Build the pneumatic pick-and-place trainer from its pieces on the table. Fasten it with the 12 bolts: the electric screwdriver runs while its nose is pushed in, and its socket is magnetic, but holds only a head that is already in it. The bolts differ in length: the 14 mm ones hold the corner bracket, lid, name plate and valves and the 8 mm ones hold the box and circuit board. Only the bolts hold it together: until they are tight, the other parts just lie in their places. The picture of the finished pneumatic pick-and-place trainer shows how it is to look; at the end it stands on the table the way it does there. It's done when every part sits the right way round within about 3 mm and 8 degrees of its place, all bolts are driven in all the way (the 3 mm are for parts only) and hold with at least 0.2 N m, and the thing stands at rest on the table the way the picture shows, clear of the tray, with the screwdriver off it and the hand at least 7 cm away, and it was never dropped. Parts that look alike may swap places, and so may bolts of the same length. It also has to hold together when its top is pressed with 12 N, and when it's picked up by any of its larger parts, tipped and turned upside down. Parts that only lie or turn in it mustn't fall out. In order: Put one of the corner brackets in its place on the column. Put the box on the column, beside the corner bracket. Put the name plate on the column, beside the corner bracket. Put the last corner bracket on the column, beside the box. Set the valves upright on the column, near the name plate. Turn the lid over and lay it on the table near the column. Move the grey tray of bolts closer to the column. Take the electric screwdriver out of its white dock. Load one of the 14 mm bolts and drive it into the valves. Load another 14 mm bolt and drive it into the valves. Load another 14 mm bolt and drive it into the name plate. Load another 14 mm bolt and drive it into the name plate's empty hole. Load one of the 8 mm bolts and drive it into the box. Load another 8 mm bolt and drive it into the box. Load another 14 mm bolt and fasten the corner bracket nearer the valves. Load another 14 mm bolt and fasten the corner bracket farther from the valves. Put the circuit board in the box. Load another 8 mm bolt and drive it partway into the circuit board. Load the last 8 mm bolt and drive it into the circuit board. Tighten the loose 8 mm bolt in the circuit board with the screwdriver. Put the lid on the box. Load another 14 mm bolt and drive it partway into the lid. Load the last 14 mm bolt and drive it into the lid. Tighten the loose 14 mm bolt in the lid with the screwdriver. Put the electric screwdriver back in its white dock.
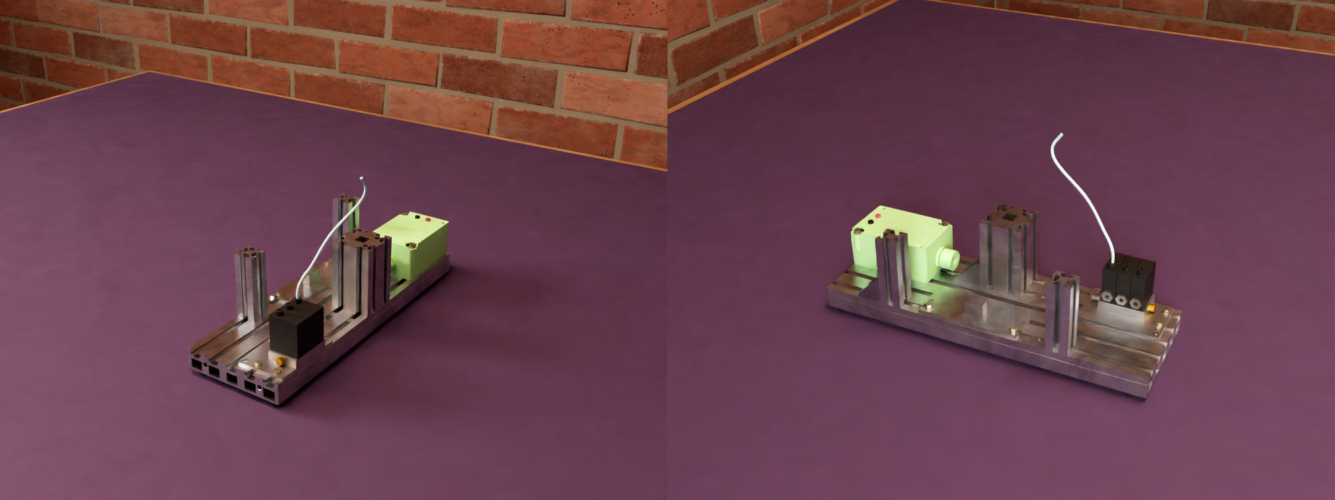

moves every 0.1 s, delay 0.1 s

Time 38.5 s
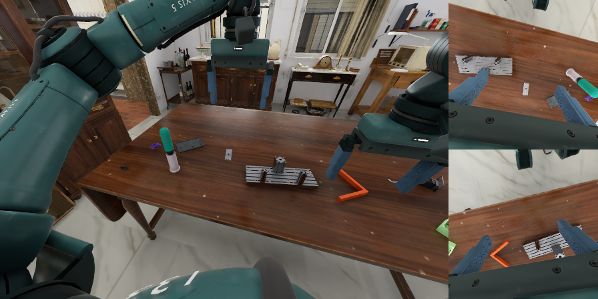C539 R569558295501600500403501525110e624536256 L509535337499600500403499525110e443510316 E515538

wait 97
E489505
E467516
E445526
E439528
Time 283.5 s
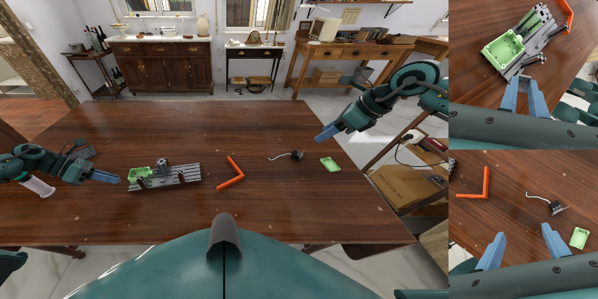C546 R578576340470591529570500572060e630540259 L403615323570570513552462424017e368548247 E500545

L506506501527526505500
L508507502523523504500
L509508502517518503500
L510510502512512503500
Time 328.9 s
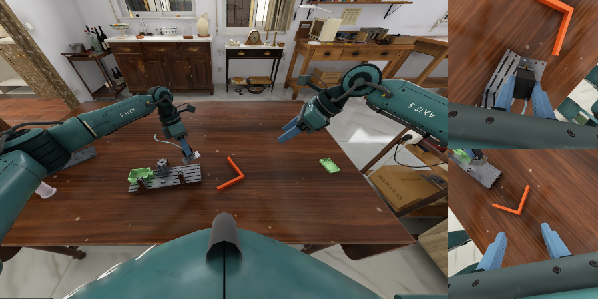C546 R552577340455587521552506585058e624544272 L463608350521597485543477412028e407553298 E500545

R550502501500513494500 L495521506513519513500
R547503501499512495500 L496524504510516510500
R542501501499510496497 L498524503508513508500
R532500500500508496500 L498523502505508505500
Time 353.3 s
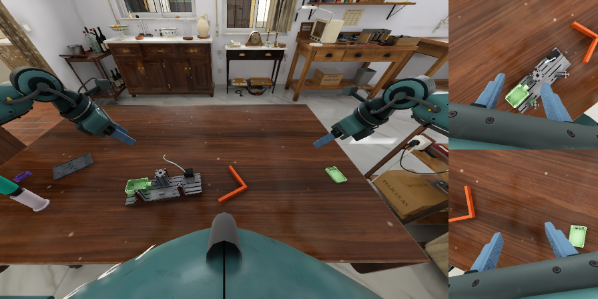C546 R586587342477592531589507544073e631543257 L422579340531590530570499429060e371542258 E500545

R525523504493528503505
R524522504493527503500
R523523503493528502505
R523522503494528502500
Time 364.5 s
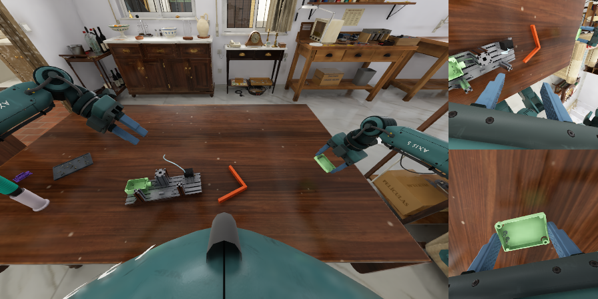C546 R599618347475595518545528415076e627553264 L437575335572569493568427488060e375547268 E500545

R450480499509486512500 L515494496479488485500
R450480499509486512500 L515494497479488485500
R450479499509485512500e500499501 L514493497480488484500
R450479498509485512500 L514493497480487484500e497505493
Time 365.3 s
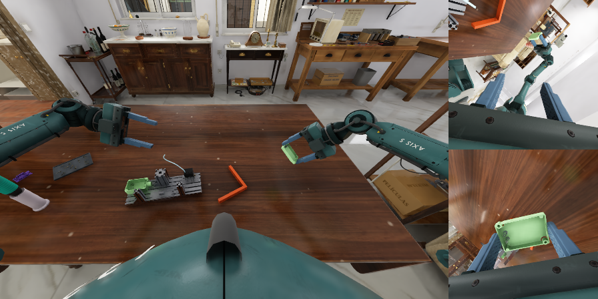C546 R557600345438575522560564451076e625555266 L450569332597523495522420555060e374552264 E500545

R451478497509486512500 L512493499480488484500
R451478497509486511500 L512494500480488484500
R452478497509486511500 L512494500480487485500
R451478496509485511500 L512494500479487485500
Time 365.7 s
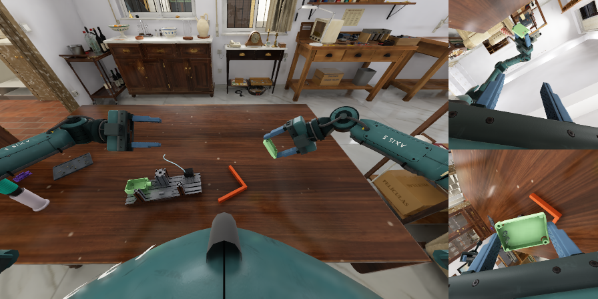C546 R537591343422561517556578473076e621559272 L455567332600501510493438578060e372554259 E500545

R451478495509485511500 L512494500480488485500
R451479495509486511500 L514495502483490486500
R451479496509486512500 L517495504486492489500
R452479496510486512500 L519495505491494493500
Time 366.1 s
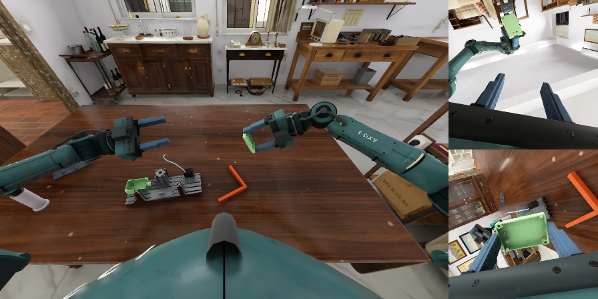C546 R516582342411546506545589495076e612565281 L461564333595486526470463588060e372557255 E500545

R454479495510486511500 L519496505495497496500
R453478494509485511500 L516497504
R454479494509486511500 L510498503
R452478494509486512500 L505499502500500500500
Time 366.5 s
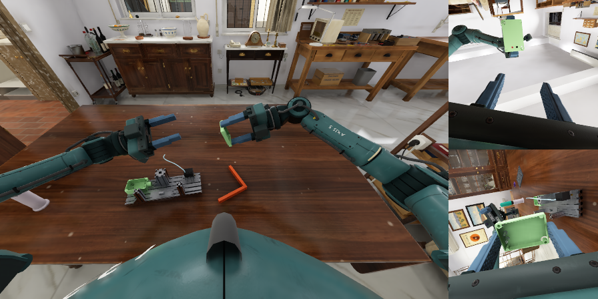C546 R496573339405531491529594516076e598570290 L468563334594484530467469589060e373559258 E500545

R453478495509486511500 L502500501
R457480495509486510500
R462483496508488509500
R471487497506492507500
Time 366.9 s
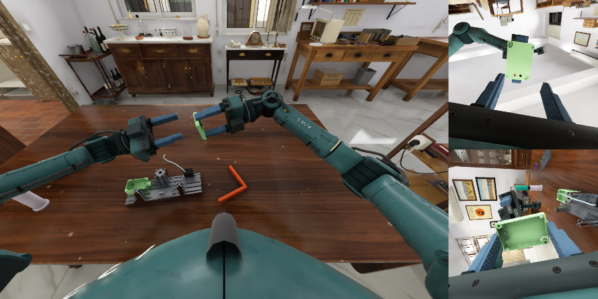C546 R480566337405520477512595530076e585572296 L468563335594484530467469589060e374559259 E500545

R481491497504495505500
R491495498
R497498499500499501500
R500500500
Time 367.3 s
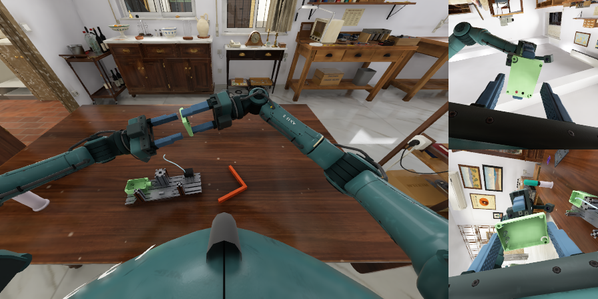C546 R473562336406515471504593535076e575572299 L468563335594484530467469589060e374559259 E500545

hold
hold
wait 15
L502499501
L505498501
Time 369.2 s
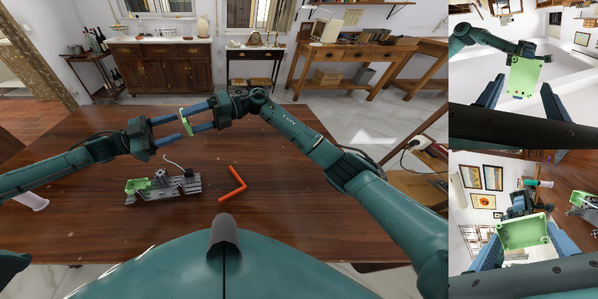C546 R473562336406515471504594535076e575572299 L468563335594484530467469589060e374559259 E500545

L509498502
L511498503
L511498504500499500500
L509498503
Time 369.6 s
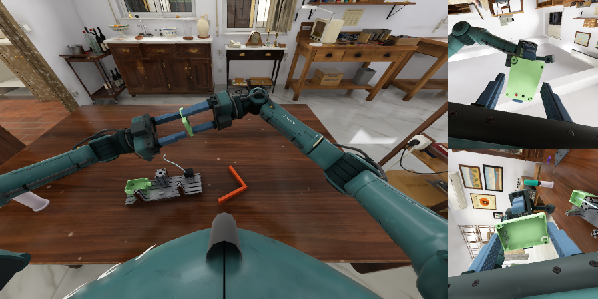C546 R473562336406515471504594535076e575572299 L472562336594484530467469589060e375561261 E500545

L506498501
hold
L501500500
L500500500500500500460
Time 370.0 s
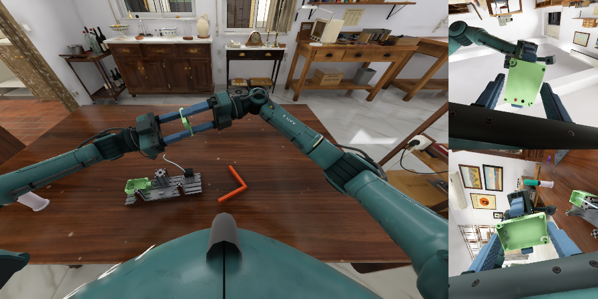C546 R473562336406515471504594535076e575572299 L474562336594484530466469589060e376561262 E500545

L500500500500500500460
L500500500500500500460
L500500500500500500460
L500500500500500500490
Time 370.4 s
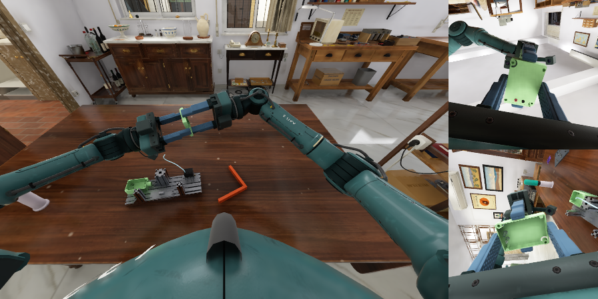C546 R473562336406515471504594535076e575572299 L474562336594484530466469589050e376561262 E500545

L500500500500500500490
L500500500500500500490
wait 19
R500500500500500500514
R500500500500500500510
hold
hold
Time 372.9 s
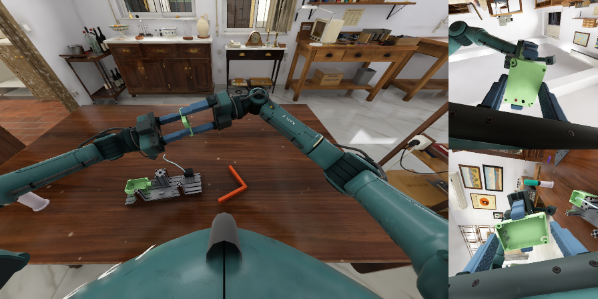C546 R473562336406515471504594535086e575572299 L474562336594484530466469589050e376561262 E500545

hold
R502500501
R505499502
R510498504
R515497505
R520497506501500499500 L497502498503502501500
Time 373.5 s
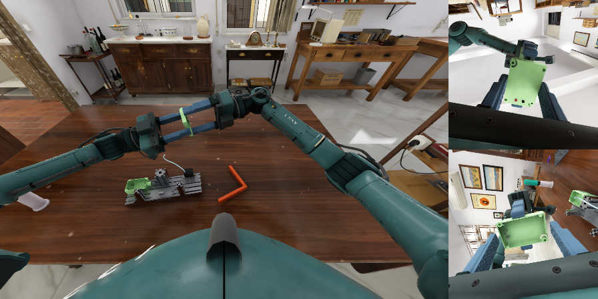C546 R476562337406515471504594535086e577572299 L474562336594484530466469589050e376561262 E500545

R525498507502500498497 L494505495505505502500
R530500506503500496507 L488510491509509504500e499494502
R536504504505501493496 L482515487513514506500
R542507501508501489500 L476519484517517508500
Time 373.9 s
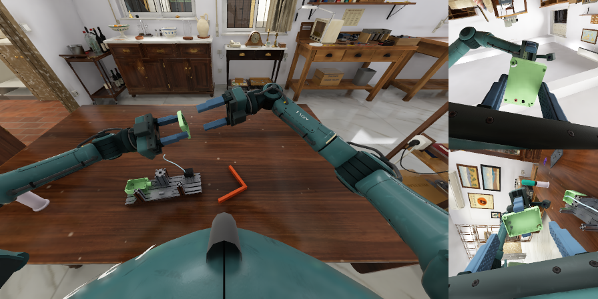C546 R487561340406520472508592538083e585569298 L470565334597486520476459588050e375559263 E500545

R546509500511502486495 L474521483520520509500
R549510499512502484500 L472523483521521509500
R551511500512502483495 L472524485521521509500
R550512500512502484500 L472524487520521509500
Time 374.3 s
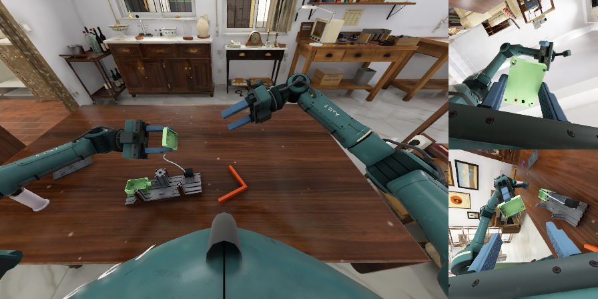C546 R504565340411540479525583550074e596564294 L460572328600495493502437577050e377559265 E500545

R550512499512502484496 L471524490521521510500
R551512499512502483500 L471525493521521510500
R551511500512502483496 L470525495521522509500
R552511501512502483500 L469525497521522509500
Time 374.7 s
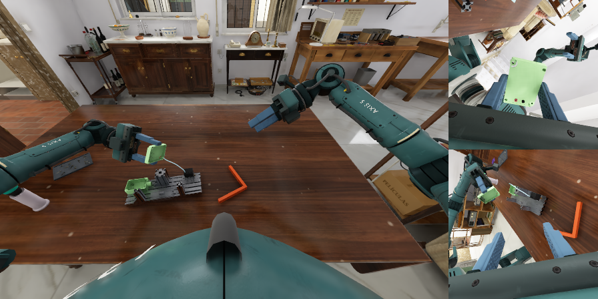C546 R528570340424565492547562563062e612556284 L447584323591517463534418546050e382559273 E500545

R551510501512502484500 L469525499521521510500
R551509500512502484500 L469525502521521510500
R552509500512502483500 L468525505522521510500
R553510501512502483500 L468525508522521509500
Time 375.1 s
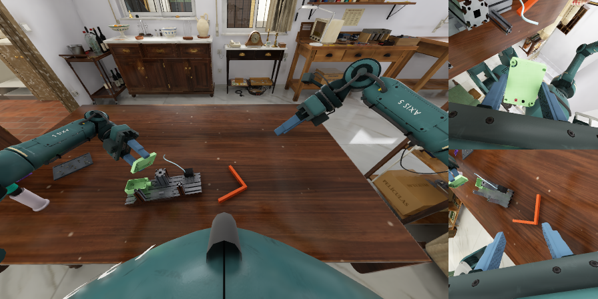C546 R550574340442581508561537570061e622551274 L433594323573542446554416507050e386558280 E500545

R551510501511502484503 L468525510521521509500
R548508501511502485500 L468526513521521510500
R543506501510502486500 L467526516522521510500e506490509
R531504500507501490500 L468525519521521510500
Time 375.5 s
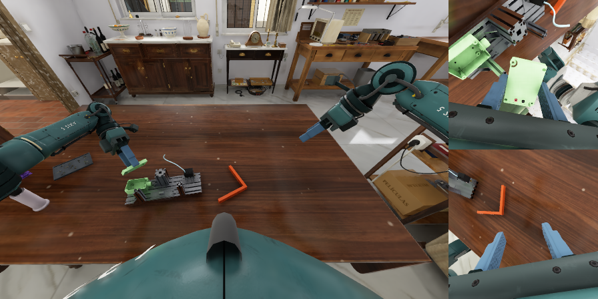C546 R569577341459589522568513572061e627549266 L421603327552564444560426471050e389556284 E500545

R520504500504501493503 L468524521521521510500
R510503500502501496503 L468525524522521510500
R503500500501500499496 L467524527522521509500
L467523529522521509500
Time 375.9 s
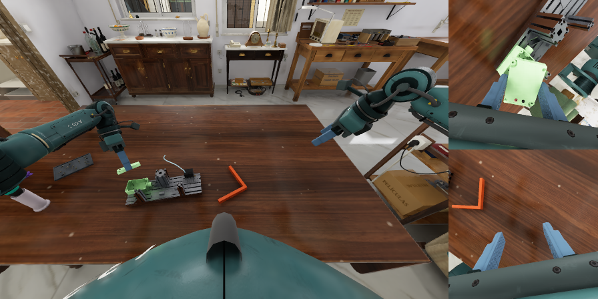C546 R578580341470591529570500571061e630547260 L406615337523588458553452430050e390554286 E500545

L468523531521520509500
L469523532521520509500
L472522533520519509500
L477522528517515508500
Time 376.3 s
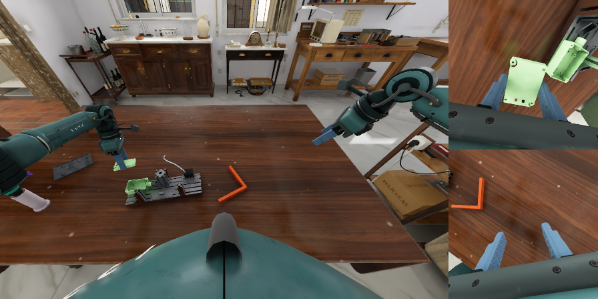C546 R578580341470591529570500572060e630547260 L393624350502598481532482407050e391555286 E500545

L483523522513511505500
L490523513508507503500
L496521507504503501500
L499516503
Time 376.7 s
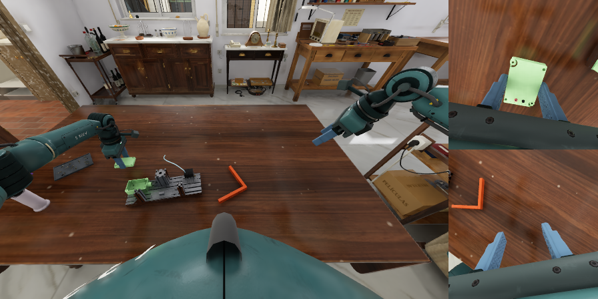C546 R578579341470591529570500572060e630547260 L387633357493600497519498402050e392558287 E500545

L500510501501500500500
L500505500
hold
hold
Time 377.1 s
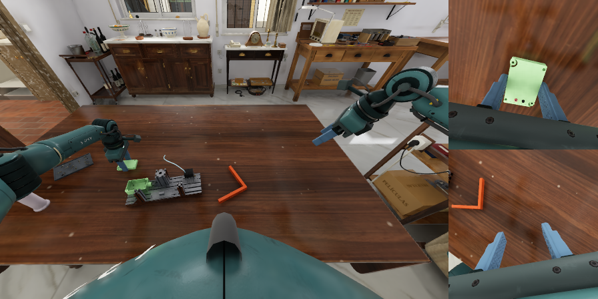C546 R578579341470591529570500572060e630547260 L386637358493600498519499402050e393560287 E500545

hold
hold
hold
L500500500
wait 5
L500501500
L500503500
L500504500
L500505500
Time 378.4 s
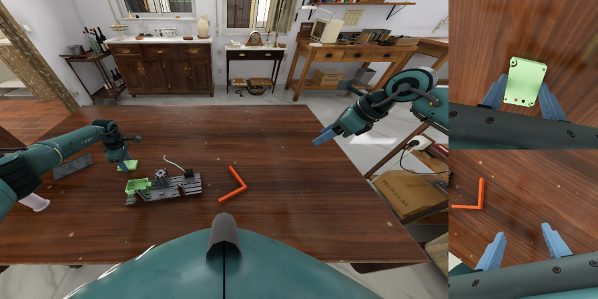C546 R578579341470591529570500572060e630547260 L386638358493600498519499402050e394560287 E500545

L500505500
L500505500
L500503500
L500502500
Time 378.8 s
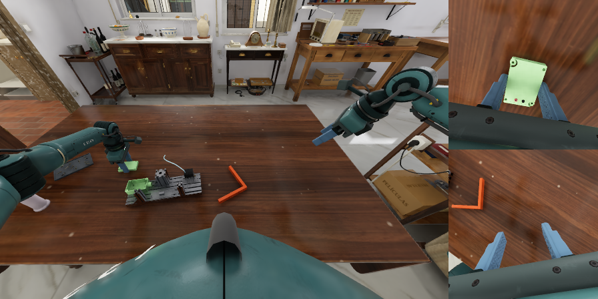C546 R578579341470591529570500572060e630547260 L386640358493600498519499402050e395561287 E500545

L500502500
L499503500
hold
L500500500
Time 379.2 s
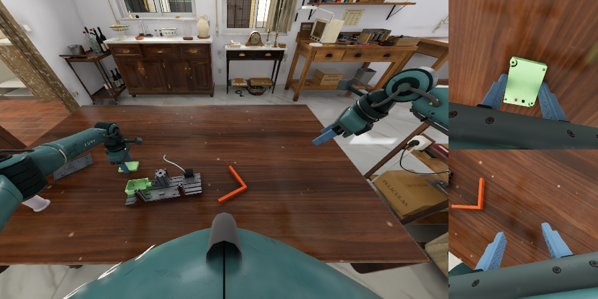C546 R578579341470591529570500572060e629547260 L386640358493600498519499402050e395561288 E500545

hold
hold
hold
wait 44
L499500500500500500514
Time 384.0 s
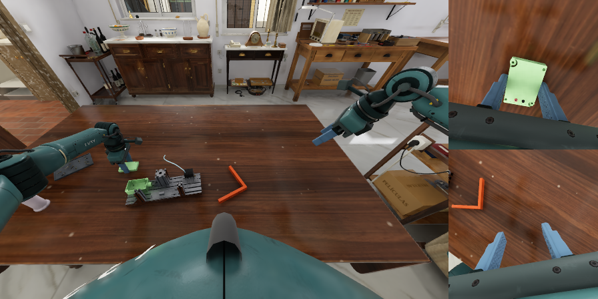C546 R578579341470591529570500572060e630547260 L386640358493600498519499402050e395561288 E500545

L499500500500500500510
hold
hold
hold
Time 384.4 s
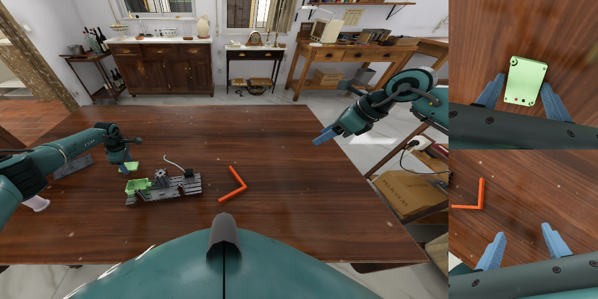C546 R578579341470591529570500572060e630547260 L386640358493600498519499402060e395561288 E500545

L501498500
L501495500
L500491500
L500487500
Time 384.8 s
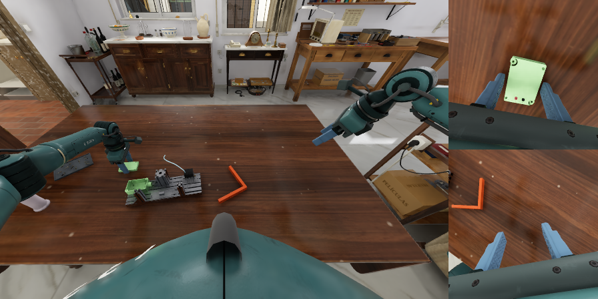C546 R578579341470591529570500572060e630547260 L386638358493600498519499402060e394560287 E500545

L502481500
L505477499500499499500
L509473496501497498500
L514470493503494496500
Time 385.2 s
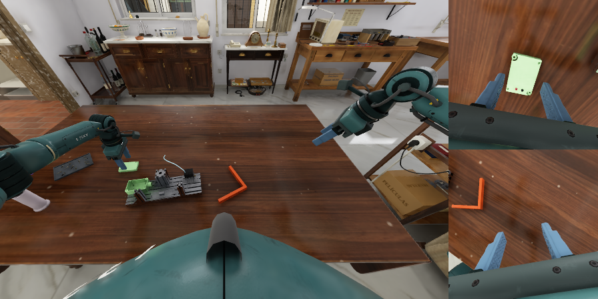C546 R578580341470591529570500572060e630547260 L388631358494600498520500402060e391557286 E500545

L518467490504491493500
L522466488504489491500
L526465487504488490500
L527465486504488490500
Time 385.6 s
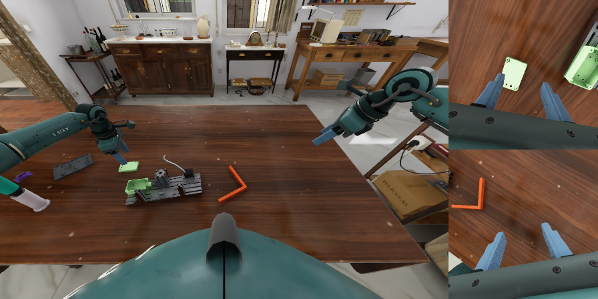C546 R578579341470591529570500572060e630547260 L396617353504600504533503406060e383552278 E500545

L526464487505488490500
L526463487505487489500
L526463487505487489500
L526464487505488490500
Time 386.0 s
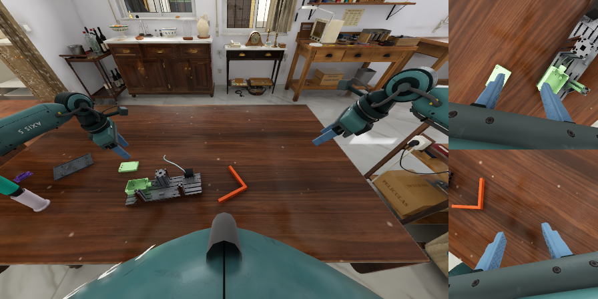C546 R578579341470591529570500572060e630547260 L408599347518597515552504415060e375547267 E500545

L526463487505488490500
L525465487504488490500
L522468489504489491500
L518474492503491493500
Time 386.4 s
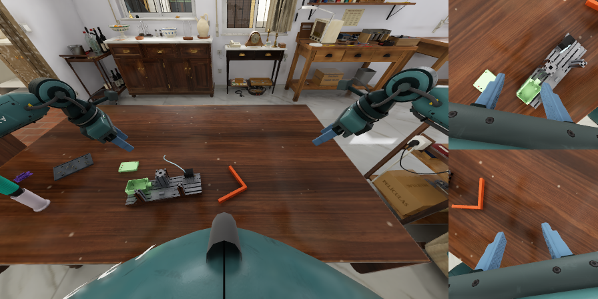C546 R578579341470591529570500572060e630547260 L418585341527593526566501425060e371544260 E500545

L513481495502494495500
L508489497501497497500
hold
hold
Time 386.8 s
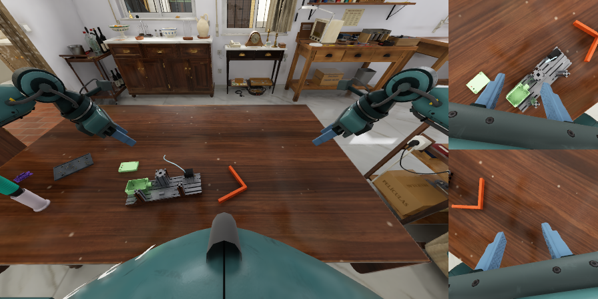C546 R578579341470591529570500572060e630547260 L422579340530591529571500429060e371542259 E500545

L500500500
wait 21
B500502500
B500504500
B500506500
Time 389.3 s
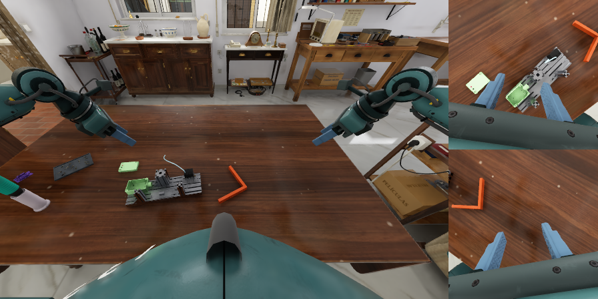C546 R578580341470591529570500572060e629547260 L422579340530591529570500429060e370542259 E500545

B500508500
B500510500
B500512500
B500514500
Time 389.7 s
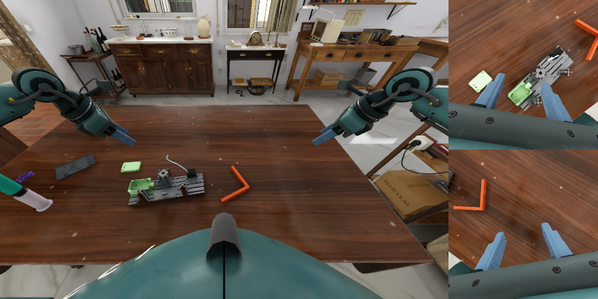C546 R578580341470591529570500572060e629547260 L422579340530591529570500429060e371542259 E500545

B500516500
B500517500
B500519500
B500521500
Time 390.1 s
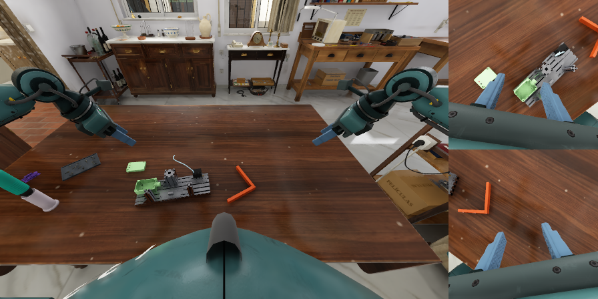C546 R578579341470591529570500572060e629547260 L422579340530591529570500429060e370542259 E500545

B500523500
B500524500
B500526500
B500527500
